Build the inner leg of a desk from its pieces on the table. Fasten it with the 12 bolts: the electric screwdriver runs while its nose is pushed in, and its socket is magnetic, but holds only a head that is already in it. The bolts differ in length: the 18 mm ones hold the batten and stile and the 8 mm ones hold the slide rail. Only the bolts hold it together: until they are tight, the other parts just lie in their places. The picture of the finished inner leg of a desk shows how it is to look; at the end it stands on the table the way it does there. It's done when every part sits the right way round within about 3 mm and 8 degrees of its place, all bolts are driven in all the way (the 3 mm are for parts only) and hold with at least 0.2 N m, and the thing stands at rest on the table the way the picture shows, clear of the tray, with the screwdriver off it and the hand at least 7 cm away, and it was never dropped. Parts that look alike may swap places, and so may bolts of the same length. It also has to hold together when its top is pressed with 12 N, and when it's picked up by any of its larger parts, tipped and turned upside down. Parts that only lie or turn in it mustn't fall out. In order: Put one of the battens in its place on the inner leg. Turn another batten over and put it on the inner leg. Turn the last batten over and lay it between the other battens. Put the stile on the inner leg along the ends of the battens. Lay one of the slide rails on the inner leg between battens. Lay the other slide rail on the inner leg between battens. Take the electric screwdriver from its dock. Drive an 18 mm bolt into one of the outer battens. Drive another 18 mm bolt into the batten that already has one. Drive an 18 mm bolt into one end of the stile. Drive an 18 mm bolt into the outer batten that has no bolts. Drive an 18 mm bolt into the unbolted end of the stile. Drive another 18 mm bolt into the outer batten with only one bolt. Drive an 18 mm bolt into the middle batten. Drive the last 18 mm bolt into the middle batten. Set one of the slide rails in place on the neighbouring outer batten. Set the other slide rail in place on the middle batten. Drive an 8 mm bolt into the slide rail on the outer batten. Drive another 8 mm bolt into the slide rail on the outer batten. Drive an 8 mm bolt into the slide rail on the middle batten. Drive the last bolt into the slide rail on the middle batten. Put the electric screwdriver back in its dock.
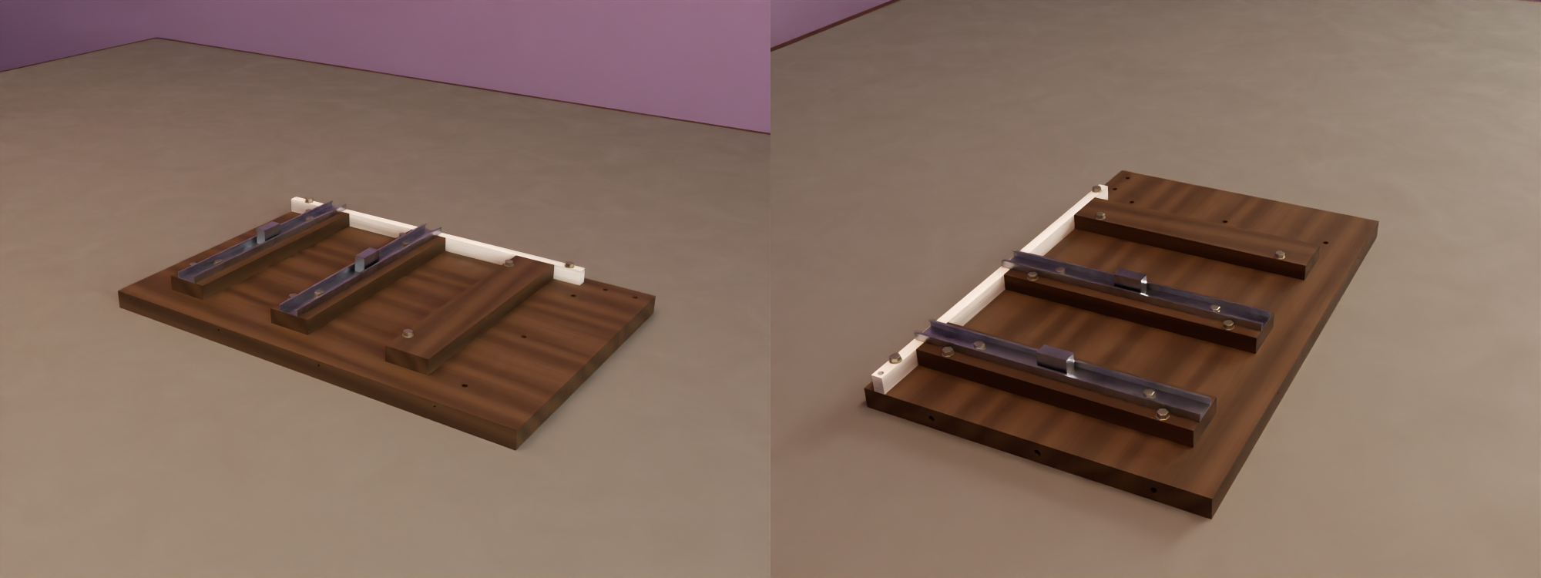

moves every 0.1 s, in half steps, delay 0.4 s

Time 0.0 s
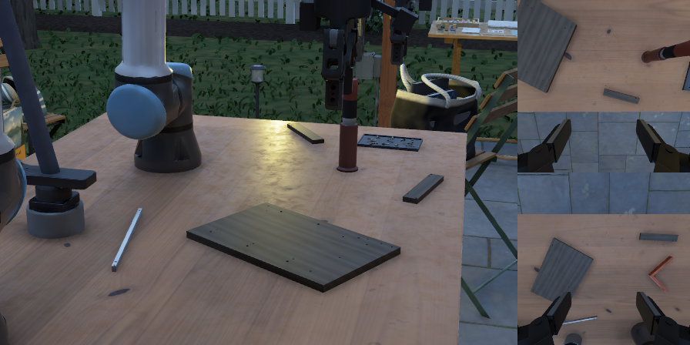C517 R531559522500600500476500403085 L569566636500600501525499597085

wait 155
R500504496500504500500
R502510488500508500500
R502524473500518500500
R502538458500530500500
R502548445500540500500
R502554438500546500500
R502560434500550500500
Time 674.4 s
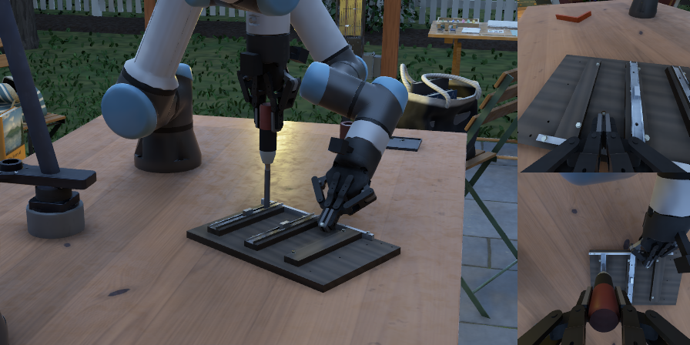C517 R508589610502600501572500431031 L534628588456564437418500557001

hold
hold
hold
hold
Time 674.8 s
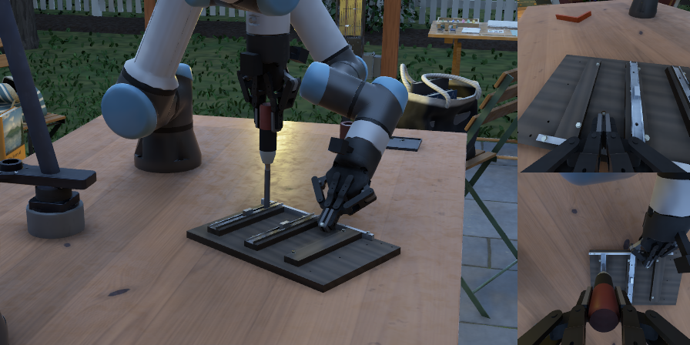C517 R508589610502600501572500431031 L534628588456564437418500557001

hold
hold
hold
hold
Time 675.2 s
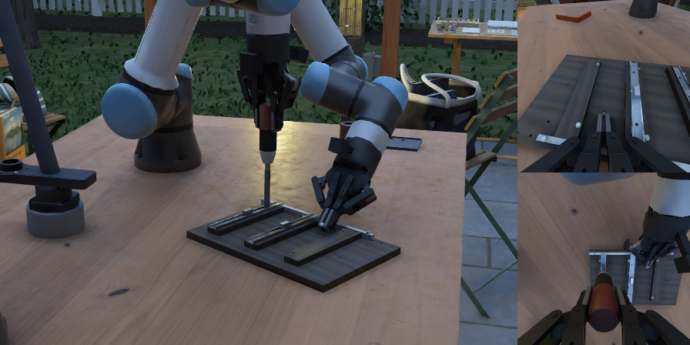C517 R508589610502600501572500431031 L534628588456564437418500557001

hold
hold
hold
hold
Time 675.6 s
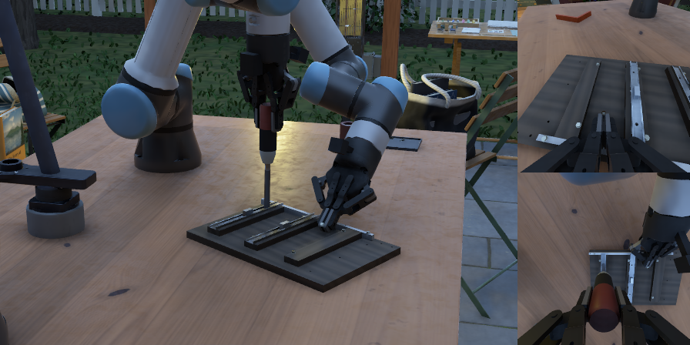C517 R508589610502600501572500431031 L534628588456564437418500557001

hold
hold
hold
hold
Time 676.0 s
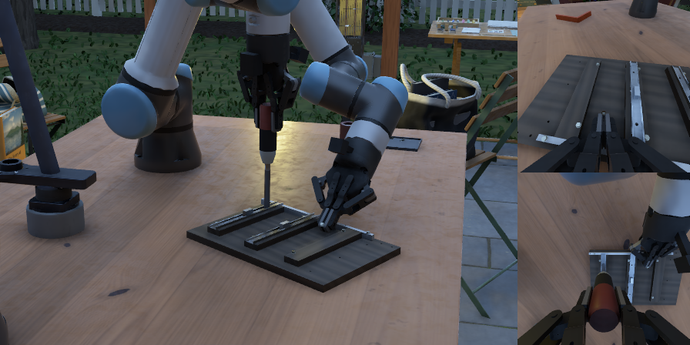C517 R508589610502600501572500431031 L534628588456564437418500557001

hold
hold
hold
hold
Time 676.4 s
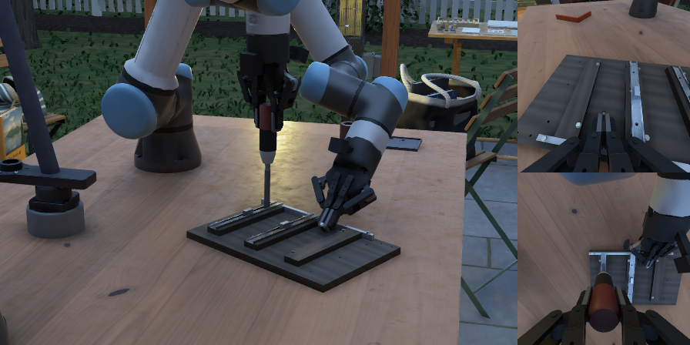C517 R508589610502600501572500431031 L534628588456564437418500557001

hold
hold
hold
hold
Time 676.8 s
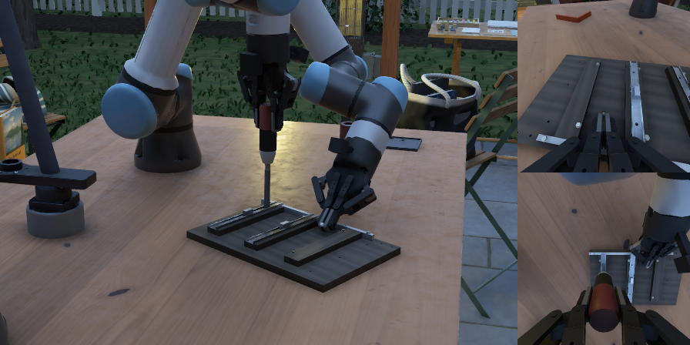C517 R508589610502600501572500431031 L534628588456564437418500557001

hold
hold
hold
hold
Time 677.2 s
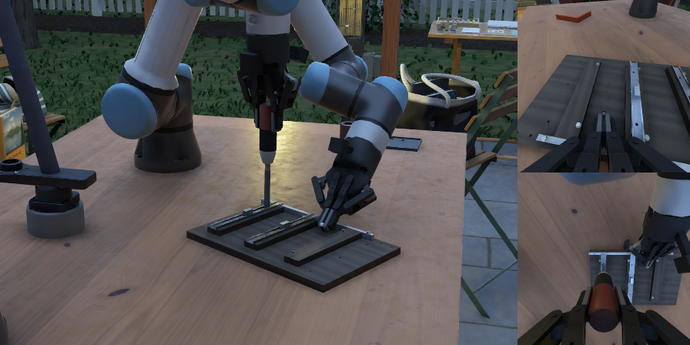C517 R508589610502600501572500431031 L534628588456564437418500557001

hold
hold
hold
hold
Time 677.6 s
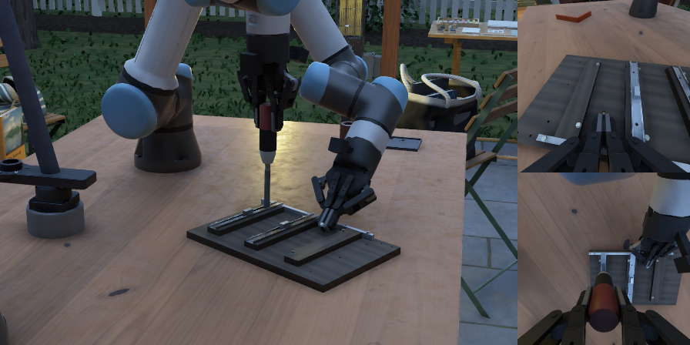C517 R508589610502600501572500431031 L534628588456564437418500557001

hold
R500498500
R500496500
R500488500
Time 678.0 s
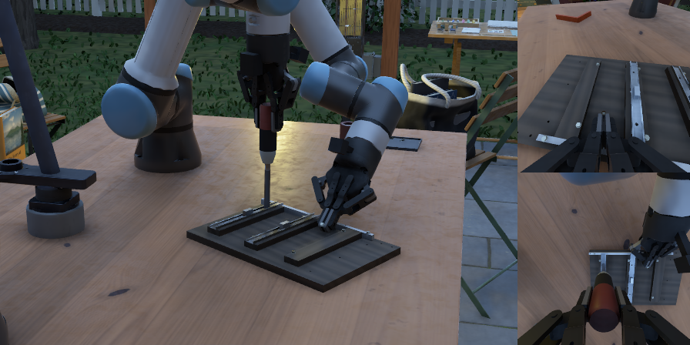C517 R508589610502600501572500431031 L534628588456564437418500557001

R502476499
R505460502
R511450504
R523448508 L500502500
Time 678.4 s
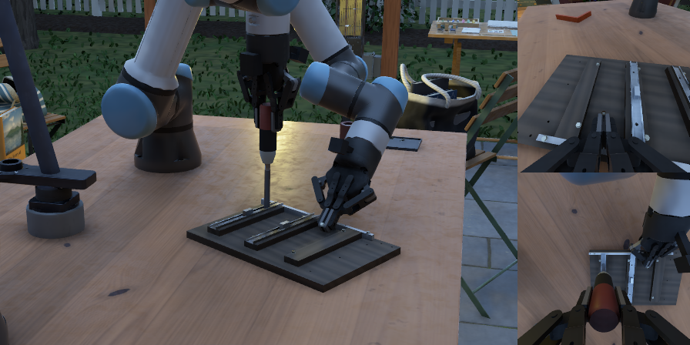C517 R508589610502600502572500431031 L534628588456564437418500557001

R535452511 L500498500
R548458514 L501486502
R553464517 L505472507
R535480511 L513458516
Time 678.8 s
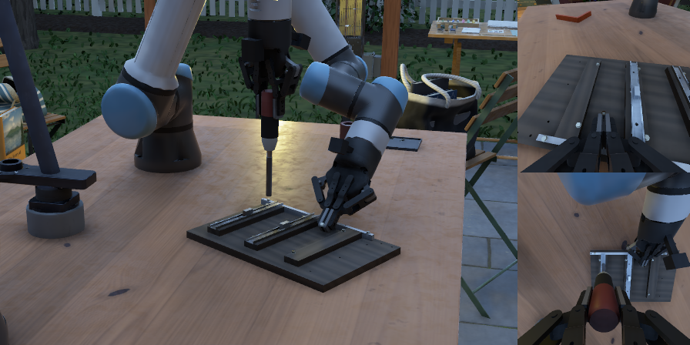C517 R509582610502600502572500431031 L534628588456564437418500557001

L520448526
R501498502 L530440539
R503496501 L537436551
R521486508 L539436560499502503500
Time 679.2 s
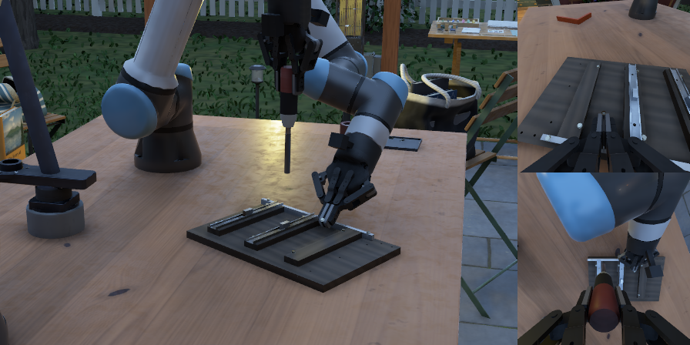C517 R519572613502600501572500431031 L534625588457565437418500557001

R544474516 L538442562496506506500
R557468521 L529464564487514516500
R556466519 L518490562478524529500
R560466518 L507514562465532541500
